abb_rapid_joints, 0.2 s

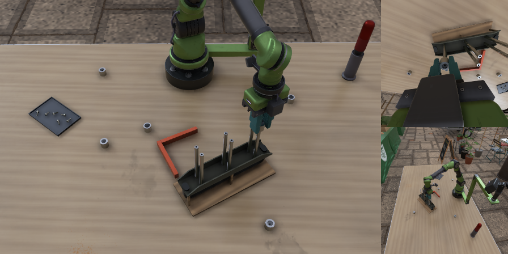R joints -20 22 6 86 -28 86 -28, 405 185 206, 0 -1 -100, 50 -87 1, 23. Camera 1025 34 956, -63 -2 -78, -1 100 -2
MoveAbsJ [-20.2,22.1,5.9,85.9,-27.5,85.8,-28.4], vmax, fine, tool0;
g_MoveTo 23.3;

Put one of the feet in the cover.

MoveAbsJ [-20.2,22.2,6.0,86.4,-27.2,85.0,-28.1], vmax, fine, tool0;
g_MoveTo 13.5;
